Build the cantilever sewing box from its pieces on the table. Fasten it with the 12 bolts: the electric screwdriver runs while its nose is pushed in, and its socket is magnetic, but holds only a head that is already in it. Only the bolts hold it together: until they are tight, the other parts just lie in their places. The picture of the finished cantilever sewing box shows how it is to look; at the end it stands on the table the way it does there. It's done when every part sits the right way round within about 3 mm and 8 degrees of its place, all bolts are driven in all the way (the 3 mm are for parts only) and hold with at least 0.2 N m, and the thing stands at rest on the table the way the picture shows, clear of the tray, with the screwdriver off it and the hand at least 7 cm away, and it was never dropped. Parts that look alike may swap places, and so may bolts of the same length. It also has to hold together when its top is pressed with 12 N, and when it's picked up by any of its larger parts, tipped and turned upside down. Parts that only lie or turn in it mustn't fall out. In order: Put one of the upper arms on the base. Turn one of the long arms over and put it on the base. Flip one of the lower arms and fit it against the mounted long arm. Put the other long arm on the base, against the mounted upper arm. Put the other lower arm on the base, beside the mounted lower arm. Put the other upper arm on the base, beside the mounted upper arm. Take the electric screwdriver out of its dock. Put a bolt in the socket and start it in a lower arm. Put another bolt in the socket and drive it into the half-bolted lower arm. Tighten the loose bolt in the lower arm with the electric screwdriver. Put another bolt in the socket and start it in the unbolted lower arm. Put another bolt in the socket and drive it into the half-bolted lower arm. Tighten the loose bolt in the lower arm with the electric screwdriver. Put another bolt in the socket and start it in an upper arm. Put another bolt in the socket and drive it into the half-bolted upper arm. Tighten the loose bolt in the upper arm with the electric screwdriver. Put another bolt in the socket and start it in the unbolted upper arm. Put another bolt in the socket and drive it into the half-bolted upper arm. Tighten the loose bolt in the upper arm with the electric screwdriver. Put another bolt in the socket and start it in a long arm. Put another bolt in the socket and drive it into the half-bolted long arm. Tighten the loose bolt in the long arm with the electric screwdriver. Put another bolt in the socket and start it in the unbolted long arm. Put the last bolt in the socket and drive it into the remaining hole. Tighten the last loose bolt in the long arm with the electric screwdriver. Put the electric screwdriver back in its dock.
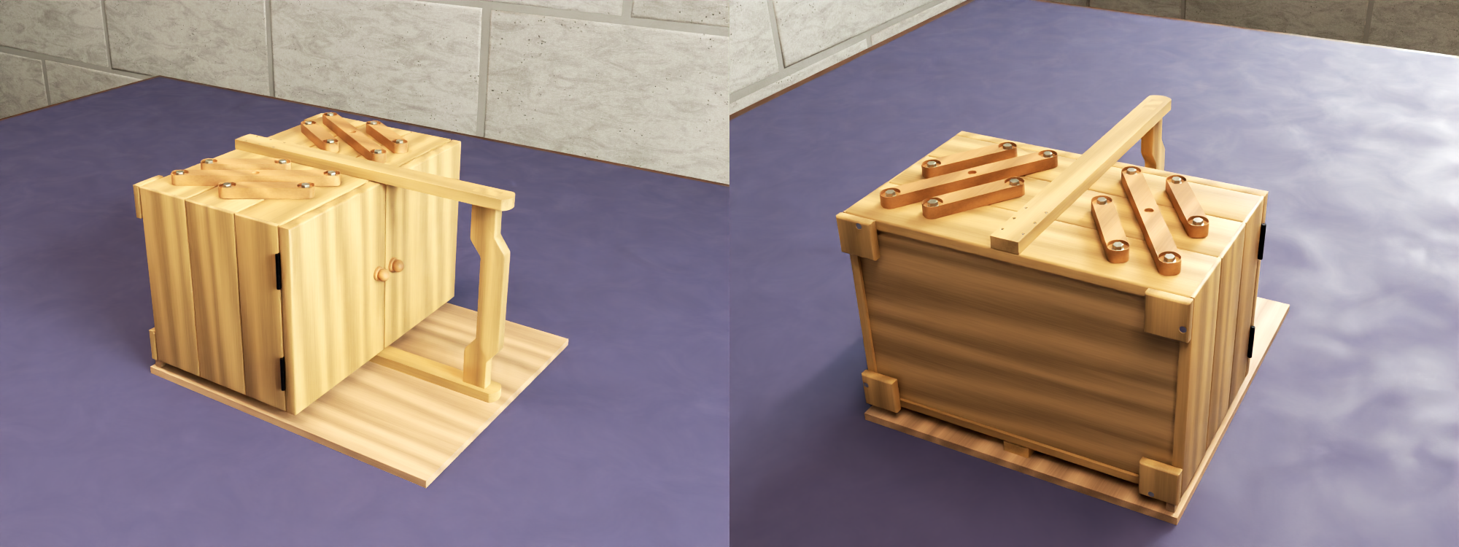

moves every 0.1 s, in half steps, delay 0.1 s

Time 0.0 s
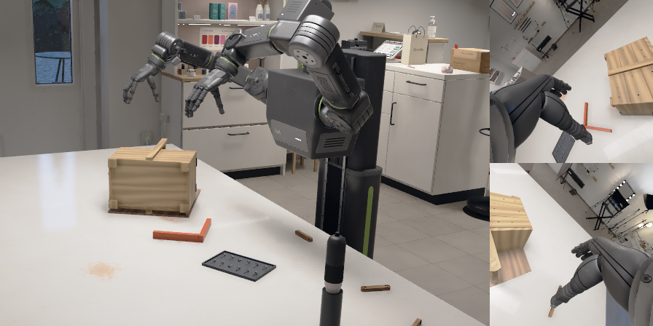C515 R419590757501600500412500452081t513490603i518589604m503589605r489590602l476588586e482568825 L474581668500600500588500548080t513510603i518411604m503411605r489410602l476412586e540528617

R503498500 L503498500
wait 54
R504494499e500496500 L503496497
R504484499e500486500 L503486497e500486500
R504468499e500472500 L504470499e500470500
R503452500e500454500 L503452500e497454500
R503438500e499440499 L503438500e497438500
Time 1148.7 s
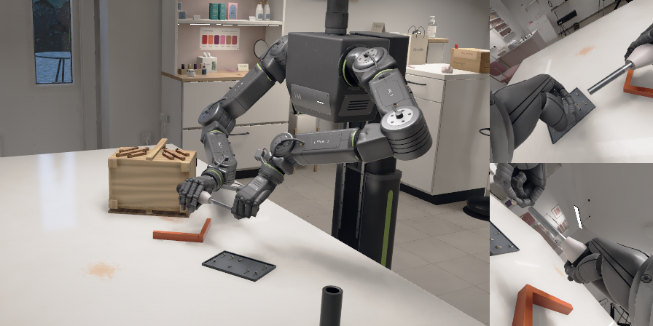C515 R470640632465571439473430434000t514541601i518546604m504529599r489539603l477539591e482604746 L502636612484598515568500573000t514466590i516456592m506462553r491464547l482465543e589573587

R513506493t506516492e506504486
R510502496m500499500
hold
hold
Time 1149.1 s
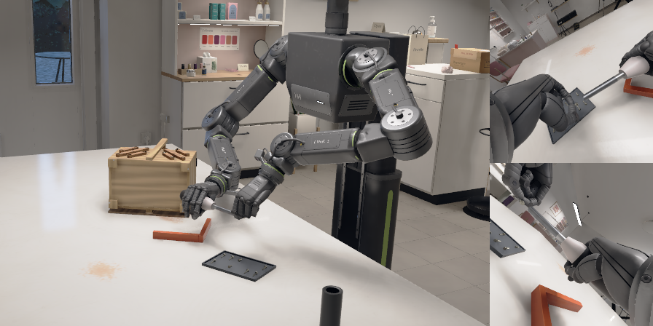C515 R472642631466572439471430434000t514541601i518546604m504529598r489539603l477539591e483605744 L502636612484598515568500573000t514466590i516456592m506462553r491464547l482465543e589573587

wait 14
Lt504483489
hold
hold
Rm501498498
hold
hold
Rm500497498
hold
hold
Rm500499499
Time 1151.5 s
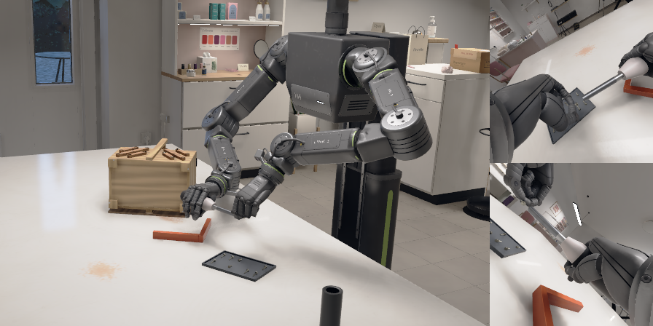C515 R472642631466572439471430434000t514541601i518546604m504530599r489539603l477539591e483605744 L502636612484598515568500573000t514466590i516456592m506462553r491464547l482465543e589573587

Rm500499500
hold
hold
hold
hold
hold
hold
hold
Rm500498498
hold
Rm500498499
Rm500499500
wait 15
Rm500498498
hold
hold
Rm500499500
hold
hold
hold
hold
hold
hold
hold
hold
hold
hold
hold
Rm500498498
hold
hold
Rm500499500
hold
hold
hold
hold
hold
hold
hold
hold
hold
hold
hold
R503496500m501498498
R507498499
R510500496l500498500
R511500495m500497498
R510498496
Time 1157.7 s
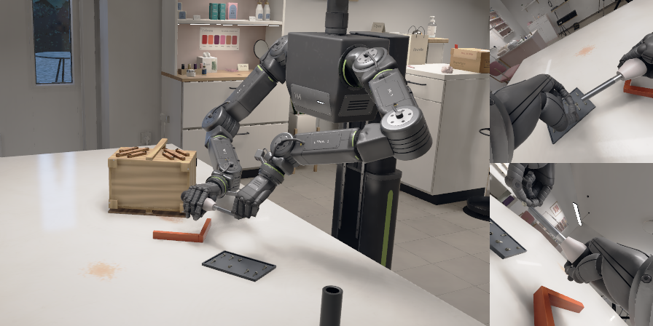C515 R473643630466572439471430434000t514541601i518546604m505529598r489539603l477539591e484605743 L502636612484598515568500573000t514466590i516456592m506462553r491464547l482465543e589573587

hold
Rm500499499
Rm500499500
Rl501498499
hold
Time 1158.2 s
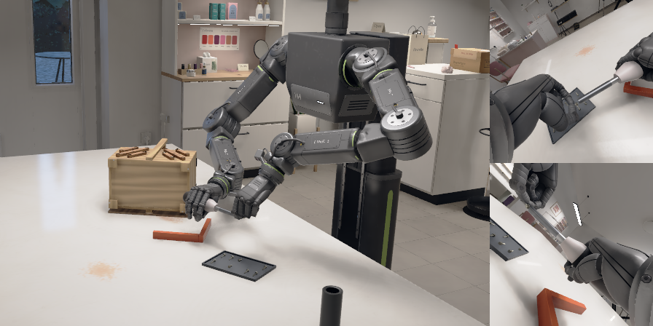C515 R474643629466572439471430434000t514541601i518546604m504529599r489539603l477538591e484605743 L502636612484598515568500573000t514466590i516456592m506462553r491464547l482465543e589573587

R501498501
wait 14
Rl500499500
hold
hold
hold
hold
hold
hold
hold
hold
hold
Rl501498499
hold
hold
hold
hold
hold
hold
hold
hold
R503496503
R506496503
hold
R506498500
R507498499
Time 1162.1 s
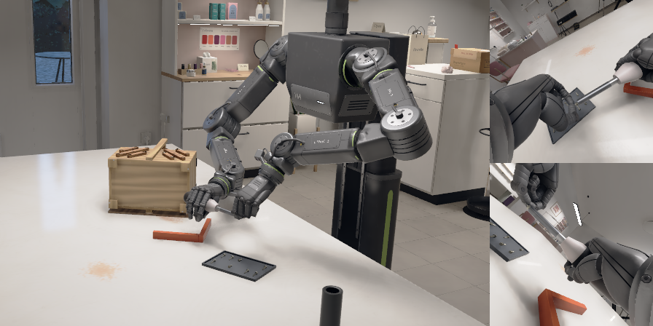C515 R475643629466572439471430434000t514541601i518546604m504529599r489539603l477538591e484606743 L502636612484598515568500573000t514466590i516456592m506462553r491464547l482465543e589573587

R509498497
R509498497
R507496496l500499500
R509496495
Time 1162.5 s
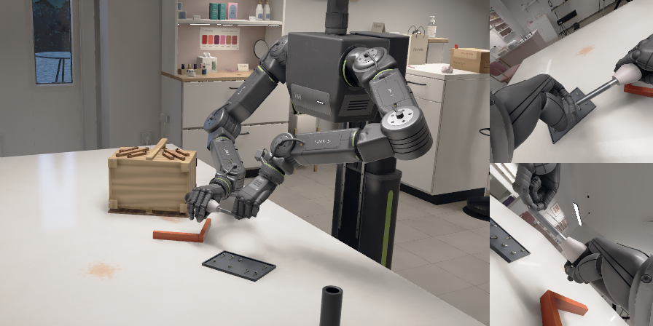C515 R476643628466572439471430434000t514541601i518546604m504529599r489539603l477538591e485606742 L502636612484598515568500573000t514466590i516456592m506462553r491464547l482465543e590572587

R509496495
hold
Rl501498499 Lt505483489
hold
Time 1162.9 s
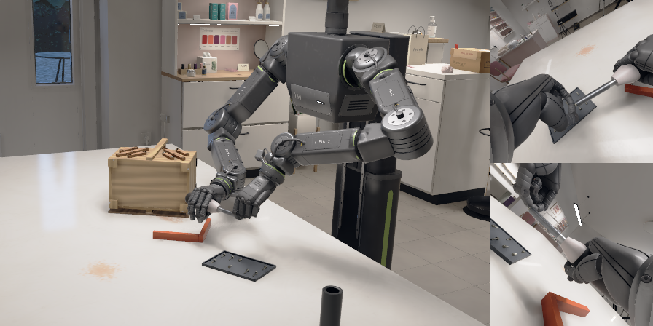C515 R476643628467572439471430434000t514541601i518546604m504529599r489539603l477538591e485606741 L502636612484598515568500573000t514466590i516456592m506462553r491464547l482465543e590572587

R504496502
R503496503
hold
R501498501
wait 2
R504496502
